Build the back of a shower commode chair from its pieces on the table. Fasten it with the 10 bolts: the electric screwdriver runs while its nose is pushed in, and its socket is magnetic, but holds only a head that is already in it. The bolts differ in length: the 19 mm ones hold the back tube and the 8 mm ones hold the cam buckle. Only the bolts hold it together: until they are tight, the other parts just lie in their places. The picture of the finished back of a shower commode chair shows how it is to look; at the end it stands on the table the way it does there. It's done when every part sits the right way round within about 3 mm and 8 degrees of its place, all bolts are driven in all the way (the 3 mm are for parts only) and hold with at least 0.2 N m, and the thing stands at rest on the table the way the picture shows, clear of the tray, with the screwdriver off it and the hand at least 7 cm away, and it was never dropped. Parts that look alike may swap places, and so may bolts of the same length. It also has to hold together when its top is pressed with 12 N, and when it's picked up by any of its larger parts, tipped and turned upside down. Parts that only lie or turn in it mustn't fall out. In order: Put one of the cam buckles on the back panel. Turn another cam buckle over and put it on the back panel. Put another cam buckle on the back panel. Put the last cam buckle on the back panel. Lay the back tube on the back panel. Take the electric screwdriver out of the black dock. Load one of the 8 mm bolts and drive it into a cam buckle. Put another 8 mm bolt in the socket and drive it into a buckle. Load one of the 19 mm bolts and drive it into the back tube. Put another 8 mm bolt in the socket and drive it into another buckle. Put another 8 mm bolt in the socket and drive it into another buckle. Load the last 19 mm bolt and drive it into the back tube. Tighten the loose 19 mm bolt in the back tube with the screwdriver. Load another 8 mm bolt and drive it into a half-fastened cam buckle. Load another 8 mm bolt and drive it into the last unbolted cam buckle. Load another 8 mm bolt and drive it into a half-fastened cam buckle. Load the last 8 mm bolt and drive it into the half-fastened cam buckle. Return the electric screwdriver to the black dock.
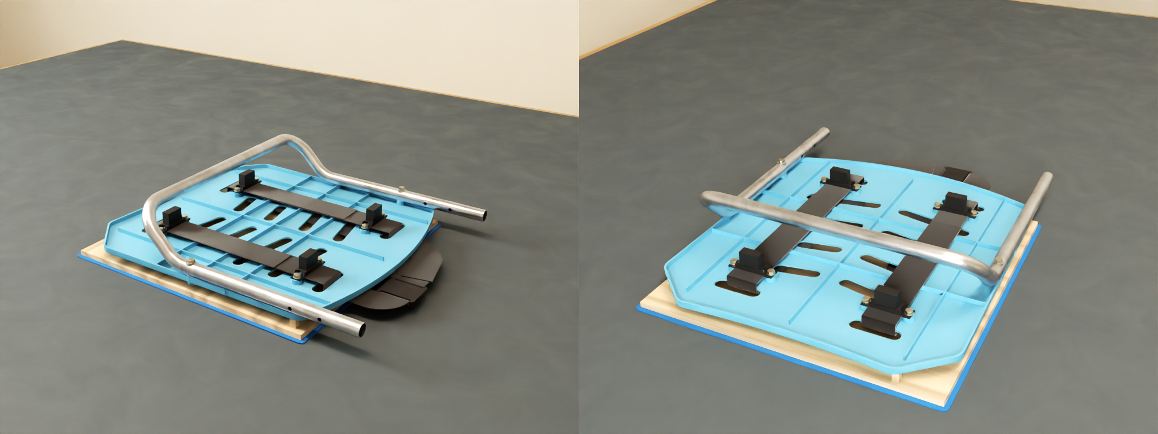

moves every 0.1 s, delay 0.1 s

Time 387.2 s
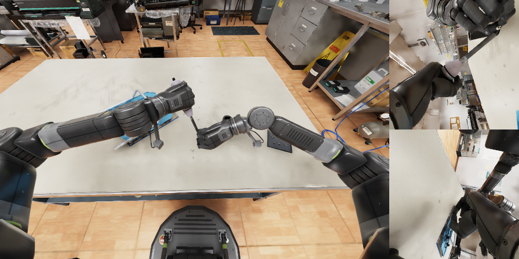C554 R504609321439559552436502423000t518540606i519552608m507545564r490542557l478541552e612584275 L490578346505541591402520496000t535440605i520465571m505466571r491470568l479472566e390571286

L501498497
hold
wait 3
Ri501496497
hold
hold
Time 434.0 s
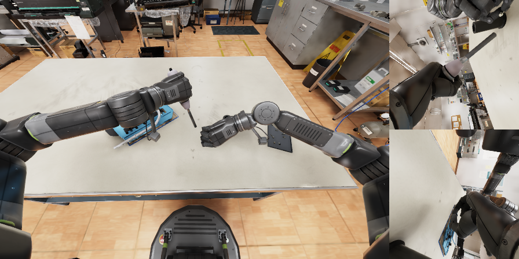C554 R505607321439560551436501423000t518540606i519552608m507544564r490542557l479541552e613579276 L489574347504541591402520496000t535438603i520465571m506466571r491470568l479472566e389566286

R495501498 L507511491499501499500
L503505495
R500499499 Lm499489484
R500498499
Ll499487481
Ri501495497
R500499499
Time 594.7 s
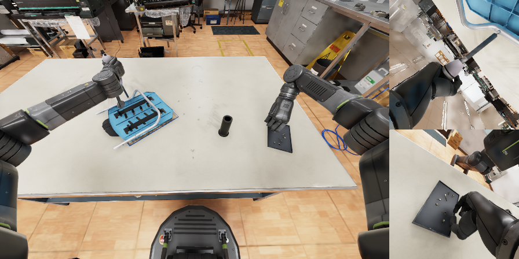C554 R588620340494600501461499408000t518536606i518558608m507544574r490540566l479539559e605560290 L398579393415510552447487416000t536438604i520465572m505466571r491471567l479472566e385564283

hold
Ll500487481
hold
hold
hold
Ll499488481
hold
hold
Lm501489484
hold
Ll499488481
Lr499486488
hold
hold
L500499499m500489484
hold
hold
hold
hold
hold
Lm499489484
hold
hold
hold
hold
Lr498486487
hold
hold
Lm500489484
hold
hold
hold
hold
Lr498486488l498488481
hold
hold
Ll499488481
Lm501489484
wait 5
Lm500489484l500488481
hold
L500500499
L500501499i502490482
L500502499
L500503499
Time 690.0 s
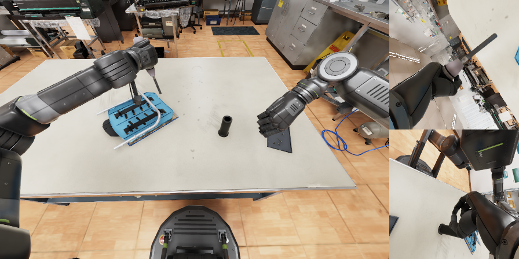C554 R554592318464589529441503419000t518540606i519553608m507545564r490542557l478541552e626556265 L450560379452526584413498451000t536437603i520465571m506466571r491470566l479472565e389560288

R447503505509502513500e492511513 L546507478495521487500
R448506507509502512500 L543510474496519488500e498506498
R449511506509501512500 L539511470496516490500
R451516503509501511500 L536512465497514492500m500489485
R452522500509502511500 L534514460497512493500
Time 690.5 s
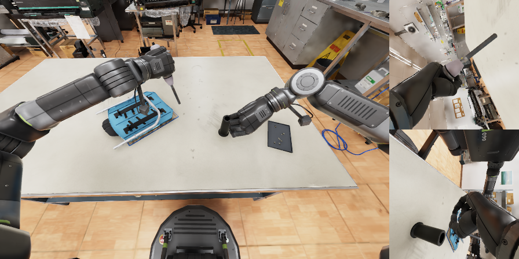C554 R529594321449576541439502421000t518540606i519553608m507545564r490542557l478541552e623561270 L472564368485537592403513479000t536437603i520465571m505466571r491470566l479472565e388562286

R454526497508502510500e487522510 L531513458498510494500
R456529496508502510500 L529513458497509494500r499486489
R461527496507501508500 L527514461497508495500
R468523497506501507500 L523517468498507496500l500487482
R478516498 L517517478
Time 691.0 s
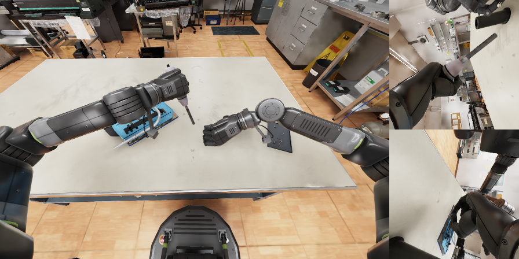C554 R507606320440561551436502423000t518540606i519553608m507545564r490542557l478541552e615574276 L487572348504540591402522495000t536437603i520465571m505466571r491470566l479471565e389572285

R489508498 L511515486499502499500
R497502499501500501500t500502499 L507510493
hold
L501501498m500489485
hold
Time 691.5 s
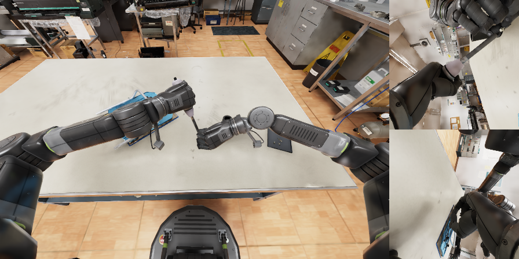C554 R504608320438559552436502423000t518540606i519553608m507545564r490542557l478541552e614576277 L491577345506541591403522496000t536437603i520465571m505466571r491470566l479471565e391576285

Ll499488482
R499499499
hold
Ll499488482
hold
Lr498486489
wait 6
L500501498
L501503497
L501504497l498488482
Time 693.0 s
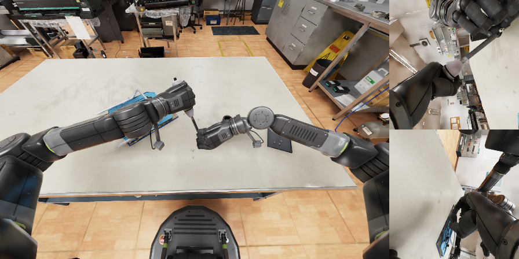C554 R504608320438559552436502423000t518540606i519553608m507545564r490542557l478541552e614576277 L491578345506541591403522496000t536437603i520465572m505466571r491470566l479471565e391577284

R500498499 L502503497
L501502497
L501501497l499488482
L501501498
hold
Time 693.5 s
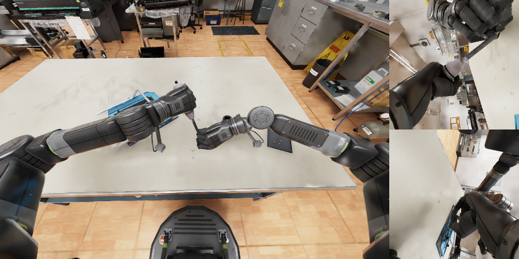C554 R504608320438559552436502423000t518540606i519553608m507545564r490542557l478541552e614576277 L491580344506541591403522496000t536437603i520465571m505466571r491470566l478472565e391578284

L501500499
hold
hold
hold
Ll500488482
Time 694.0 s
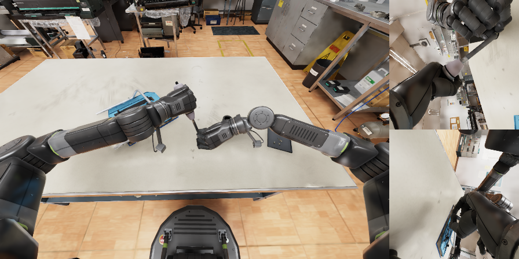C554 R504608320438559552436502423000t518540606i519553608m507545564r490542557l478541552e614576277 L492580344506541591403522496000t536437603i520465572m505466571r491470566l478472565e391578284

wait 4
Lr498487488
hold
Rt500503499i501495497
R500499499t500510495i502490493m500500501r500500501l500500501 Li501490484
Rt501517489i503484487 L500499499499500500500
Rt502520486i504481484m500500499r500501500l500500499 L501502500497501499500
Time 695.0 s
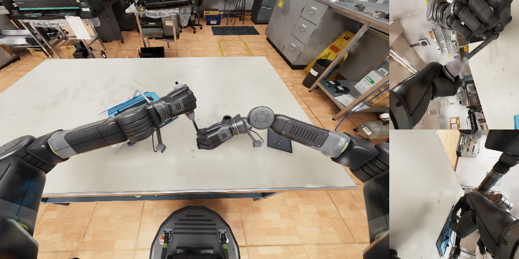C554 R504608320438559552436502423000t519540606i519552608m507545564r490542557l478541552e614576277 L492580344506541591403522496000t536437603i520465572m505466571r491470566l479471565e391578284

Rt503521486i505480484r500501498 L501506502496501499500
L501509503494501498500
Rm500500499l500501499 L502511502494502498500
Ri505480483 L502510501r499486489
Rt501520485 L503508498498501499500
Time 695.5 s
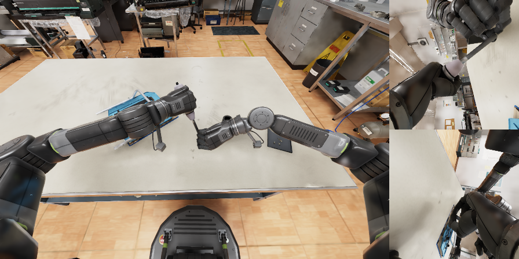C554 R504609320438559552436502423000t520541607i519552608m507545563r490543556l478541551e614576277 L492583346508547588403524496000t536437603i519465572m505466571r491470566l479471565e391578284

L502506497
hold
hold
hold
Rt500519486i504481484
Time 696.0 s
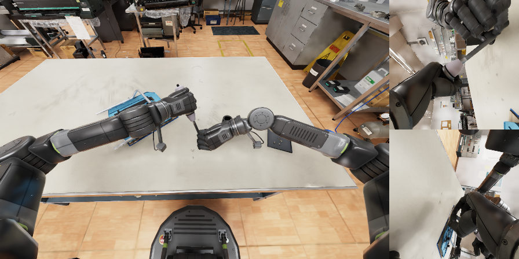C554 R504609320438559552436502423000t520541607i519552608m507545563r490543556l478542551e614576277 L493585346510549587403525497000t536437603i519465572m505466571r491470566l479471565e391578284

Rt500517487i504483486 Lr498486489
Rt502519486i504483487 Li502490483
hold
Lm501489485
Rt501516488i503486489m500500501r500500501l501499501 L501497498
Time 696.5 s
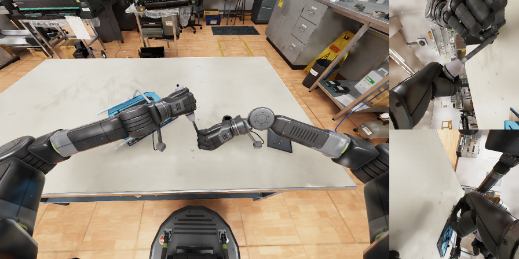C554 R504608320438559552436502423000t519542606i520550607m507545563r490543556l478542551e614576277 L492586346510549587403524497000t536437603i520465572m505466571r491470566l479471565e391579284

R499500500t499507494i501495495m500500502r499500503l501498503 L499491500
Rt498497499i499505500m500499506r500498507l500499505 L497487501
Rt498493500i499508501m500497509r500499504l500498505 L497486499500499500500
Ri498508502m500499508l500499502 L497487498501498501500
Rt499496501r500500502l500500502 L496487497502497501500m500489485
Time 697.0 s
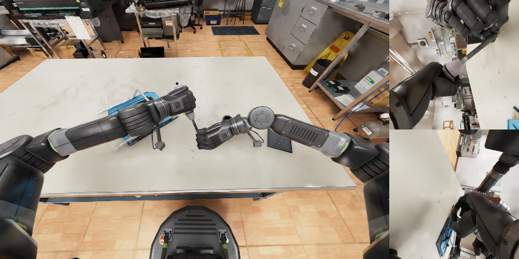C554 R504608320438559552436502423000t518538605i519555607m507542571r490541562l478539556e614576277 L492583346509547588403524497000t536437603i520465572m506466571r491470566l479471565e391577284

Rl500500502 L494486498501492503500l499488482e503493507
L491485497498487506500
Rr500500502 L489484496497482508500
Rl501500501 L488482494497480509500
Rr500499501 L488482493498478509500
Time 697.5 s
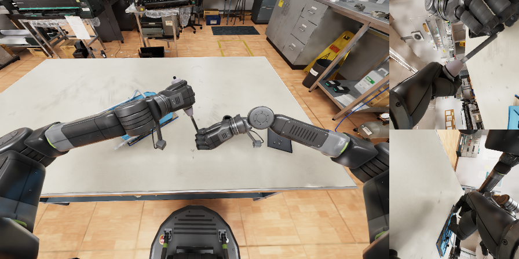C554 R504608320438559552436502423000t517536606i519558608m507543574r490541565l478539558e614576277 L487577345490547588403516480000t536437603i520465572m506466571r491470566l479471565e396573290

Rr500499501 L489482492497479508500m499489485
L492486493497483506500
L495491496
hold
hold
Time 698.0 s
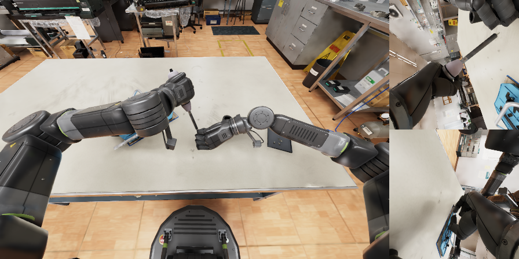C554 R504608320438559552436502423000t517536606i519558608m507543574r490540566l479539559e613576277 L483571342465547581410506457000t536437603i520465572m505466571r491470566l479471565e404568297

hold
hold
hold
hold
Lr499486489
Lm500489485
hold
hold
hold
hold
hold
hold
hold
Lr498486489
hold
hold
hold
hold
hold
hold
hold
hold
hold
hold
hold
hold
hold
hold
hold
hold
hold
Lm501489486
hold
hold
hold
Lm500489485
hold
hold
hold
hold
Lm499489485
hold
hold
Ll499488481
hold
hold
hold
Lm500489485
hold
hold
hold
hold
hold
hold
hold
hold
Lr498486488
hold
hold
hold
hold
hold
hold
Lr499486489
hold
hold
hold
hold
hold
hold
hold
Ll499488482
Lr498486489
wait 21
Lm501489484
hold
hold
hold
Lm500489485
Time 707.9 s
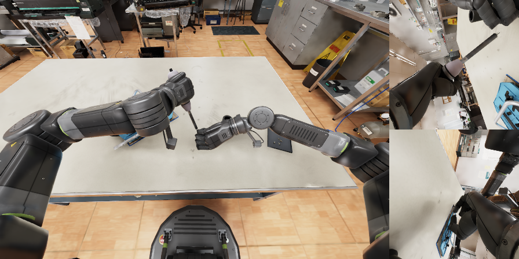C554 R504608320438559552436502423000t517536606i519558608m507543574r490540566l479539559e614576277 L483571342464547581410506456000t536437603i520465572m505466571r491470566l479471565e404568297

hold
hold
hold
hold
Lm499489485
Ll500488481
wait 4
Lm500489485
hold
hold
L499498499
L492496505500498501500l499488482
L483494513501497502500
R502497502500503500500e502494501 L471491523502495504500
R505494507499506499500 L461488528502494504500
R511488514497512499500 L455486531502492505500e476487487
R517483520496516498500 L452486529502492506500
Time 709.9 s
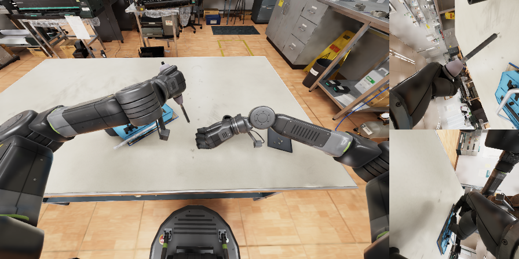C554 R505607321440559554434501425000t517536606i519558608m507543574r490540566l479539559e614574277 L473568350457543579413503452000t536437603i520465572m505466571r491470566l479471565e399566294

R522479525495521498500 L451489524503491507500
R524477528495523498500 L449491517503490507500
R526476530494526498500 L446494511503489508500
R527475532494527497500 L444497506503489508500
R527474533493528497500 L444501502504489509500e476497476
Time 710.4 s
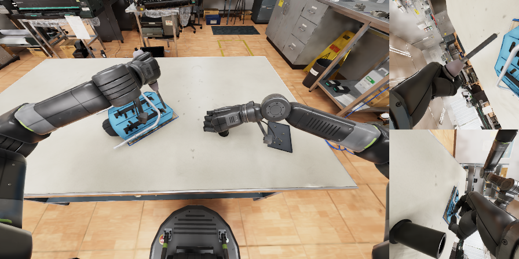C554 R516599334462566565413499451000t517536606i519558608m507543574r490540566l479539559e619565275 L449564361441534573421496439000t536437603i520465572m505466571r491470566l479471565e388562286

R527474533493528497500 L445505498504488509500
R528475531493528498500 L447509491504488509500
R528478528494529499500 L449513483504488509500
R527482523494529500500e499484503 L454517475503488508500
R525485518493529501500 L459518470503489508500
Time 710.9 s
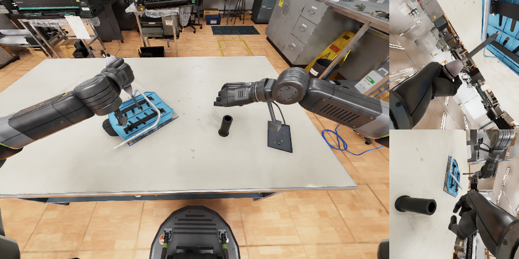C554 R531588349495574567400499494000t517536606i519558608m507543574r490540566l479539559e620555275 L423567358424519563435490425000t536437603i520465572m505466571r491470566l479471565e377562274

R524489514493529502500 L470521475502491506500e487503476
R522491511494529502500 L481523483502495504500
R519494507495525502500 L492521492501497501500
R515497504496520502500 L498518496
R509498501497512501500 L501509499
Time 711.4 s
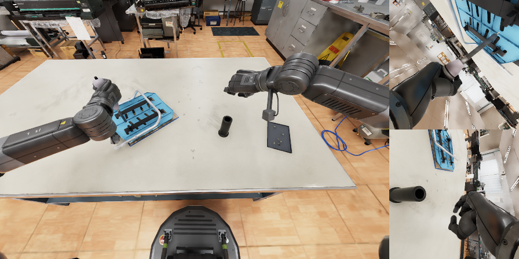C554 R543585356522581555408498539000t517536606i519558608m507543574r490540566l479539559e619551277 L410578349416509554445488417000t536437603i520465572m505466571r491470566l479471565e372565264

R504498499499505501500
R501498498
hold
hold
hold
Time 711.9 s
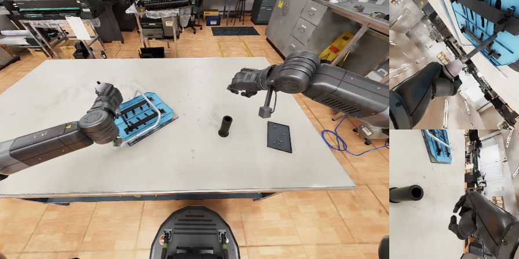C554 R545584356526583550412498548000t517536606i519558608m507543574r490540566l479539559e619551277 L410581349416510553446488417000t536437603i520465572m505466571r491470566l479471565e372567264

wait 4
Lr499486489l498488482
hold
hold
Ll499488482
hold
hold
hold
L500500499
L500502499
L500503499
L500502499r498486489l500488482
L500500500
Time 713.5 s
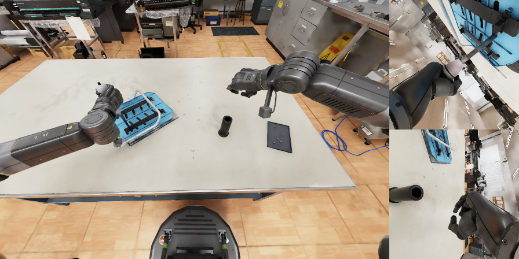C554 R545584356526583550412498548000t517536606i519558608m507543574r490540566l479539559e619551277 L410582349416509553446488417000t536437603i520465572m505466571r491470566l478472565e372567264

hold
hold
L499499498
Lm500489486
L500499497
L502499497
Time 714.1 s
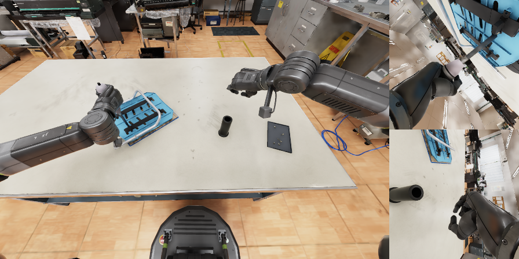C554 R545584356526583550412498548000t517536606i519558608m507543574r490540566l479539559e619551277 L409582349416510553446488417000t536437603i520465572m505466571r491470566l479471565e372567263

L503499498
L503499500
L501499501
L500498501
L499497500l499488482
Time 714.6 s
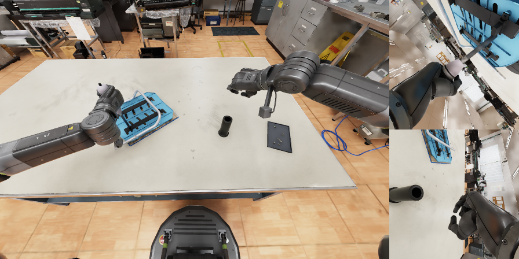C554 R545584356526583550412498548000t517536606i519558608m507543574r490540566l479539559e619551277 L410582349416510553446488417000t536437603i520465572m506466571r491470566l479471565e372567264

L499497499
L499498498
L500498497
L501499498
Lm500489485
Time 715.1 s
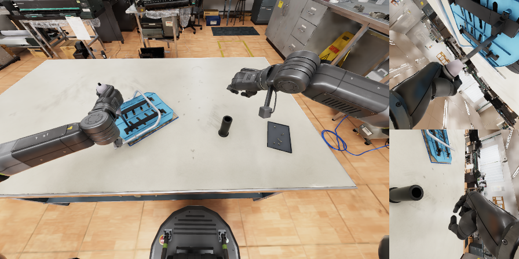C554 R545584356526583550412498548000t517536606i519558608m507543574r490540566l479539559e619551277 L409582349416510553446488417000t536437603i520465572m506466571r491470566l479471565e372567263

hold
hold
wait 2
L500498500
hold
hold
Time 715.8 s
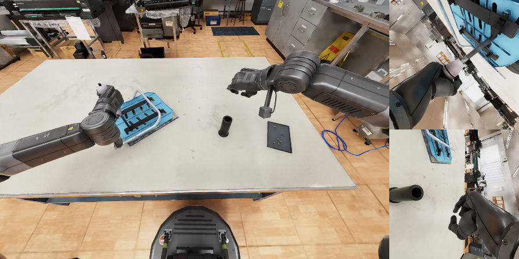C554 R545584356526583550412498548000t517536606i519558608m507543574r490540566l479539559e619551277 L410582349416510553446488417000t536437603i520465572m506466571r491470566l479471565e372567264

hold
hold
hold
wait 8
L501499499
hold
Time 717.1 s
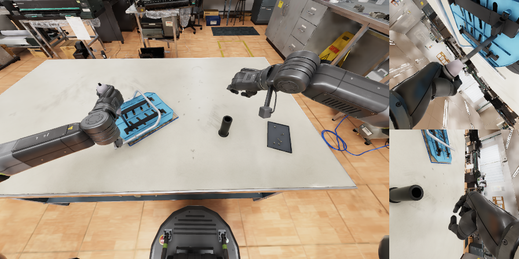C554 R545584356526583550412498548000t517536606i519558608m507543574r490540566l479539559e619551277 L410582349416510553446488417000t536437603i520465572m506466571r491470566l479471565e372567264

L501500499
L500500499
hold
L499499499
L500499498
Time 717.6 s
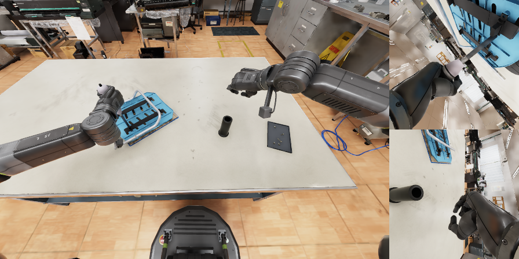C554 R545584356526583550412498548000t517536606i519558608m507543574r490540566l479539559e619551277 L410583349416510553446488417000t536437603i520465572m506466571r491470566l479471565e372567264

L501499498
hold
L502498500
hold
L501499501
L499499500r498487488
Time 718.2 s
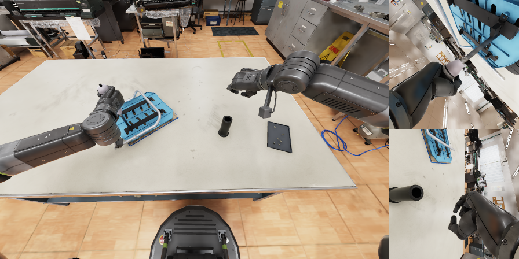C554 R545584356526583550412498548000t517536606i519558608m507543574r490540566l479539559e619551277 L410583349416510553446487417000t536437603i520465572m506466571r491470566l479471565e372568264

L499499499
hold
L500499498r498486489
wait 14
Lm499489485
hold
L501500500r499486489
L501501500
L501502500m500489485
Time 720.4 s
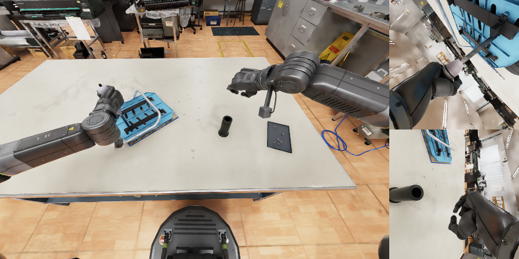C554 R545584356526583550412498548000t517536606i519558608m507543574r490540566l479539559e619551278 L410583349416510553446488417000t536437603i520465572m505466571r491470566l479471565e372568264

L501503499
L501504499
L501504499
hold
L501503499
